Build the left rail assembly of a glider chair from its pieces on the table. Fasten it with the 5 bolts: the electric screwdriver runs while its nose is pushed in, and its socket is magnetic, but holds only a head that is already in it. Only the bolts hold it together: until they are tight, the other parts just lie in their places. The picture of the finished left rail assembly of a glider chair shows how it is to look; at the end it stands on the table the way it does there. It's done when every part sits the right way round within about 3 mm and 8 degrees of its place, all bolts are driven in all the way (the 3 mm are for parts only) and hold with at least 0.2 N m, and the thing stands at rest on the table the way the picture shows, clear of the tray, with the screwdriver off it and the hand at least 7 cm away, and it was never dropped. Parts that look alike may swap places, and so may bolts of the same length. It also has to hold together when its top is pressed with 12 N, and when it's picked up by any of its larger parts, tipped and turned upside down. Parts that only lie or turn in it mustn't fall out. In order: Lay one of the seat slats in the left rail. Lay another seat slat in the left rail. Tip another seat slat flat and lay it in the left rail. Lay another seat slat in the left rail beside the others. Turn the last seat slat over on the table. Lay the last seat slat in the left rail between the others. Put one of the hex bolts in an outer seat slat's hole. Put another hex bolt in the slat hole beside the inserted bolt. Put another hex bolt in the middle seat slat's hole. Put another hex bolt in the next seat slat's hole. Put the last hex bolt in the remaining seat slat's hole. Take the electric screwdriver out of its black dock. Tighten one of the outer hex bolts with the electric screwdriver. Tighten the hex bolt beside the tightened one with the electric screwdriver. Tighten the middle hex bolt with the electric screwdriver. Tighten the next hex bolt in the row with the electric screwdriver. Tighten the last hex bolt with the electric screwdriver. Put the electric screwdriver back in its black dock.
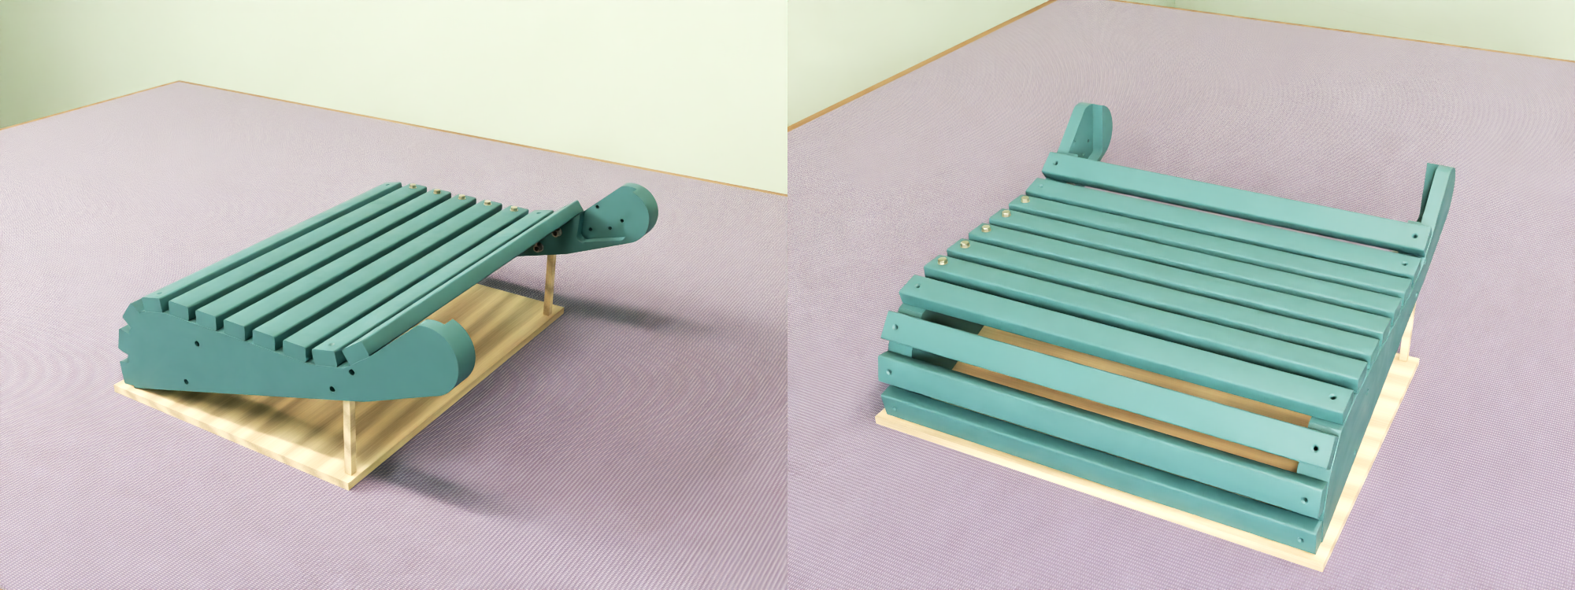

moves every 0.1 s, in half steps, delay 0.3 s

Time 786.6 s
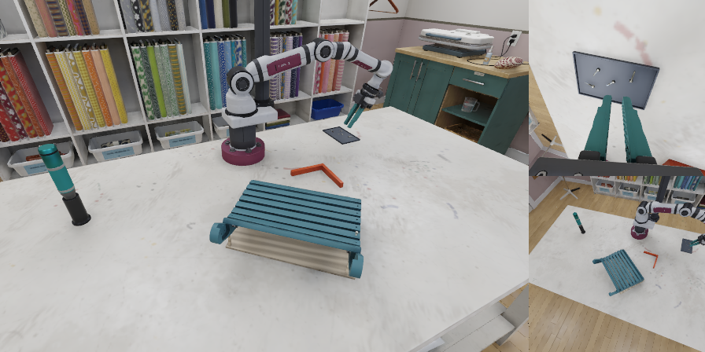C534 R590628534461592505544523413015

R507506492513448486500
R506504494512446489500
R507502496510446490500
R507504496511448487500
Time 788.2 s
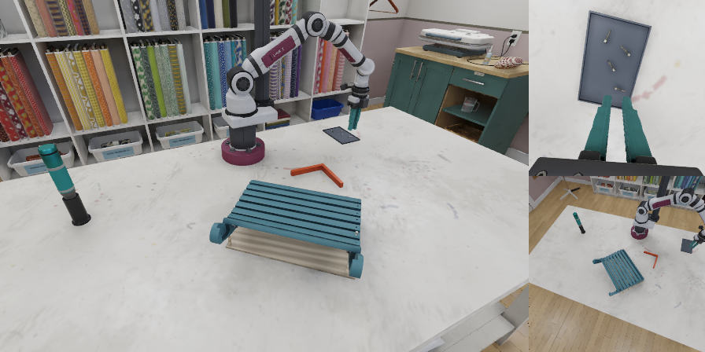C534 R596631531498600499583502556015

R499496503499446485500
R499496503497448486500
R499494503497448486500
R498492501494446485500
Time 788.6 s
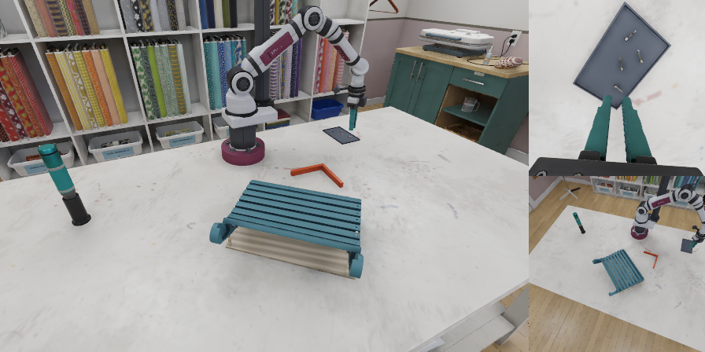C534 R596630532509600500553495585015

R496492502493446483500
R496492502493448483500
R494496501492450486500
R494502501491454487500
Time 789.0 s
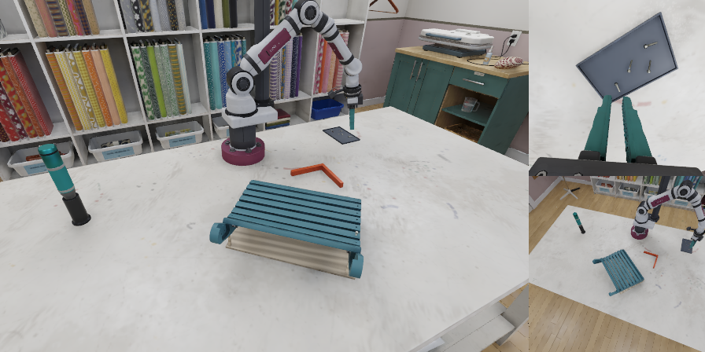C534 R595628532520598503515494599015

R496510500493466488500
R496518502496482493500
R498518501499492498500
R498510501500498500500
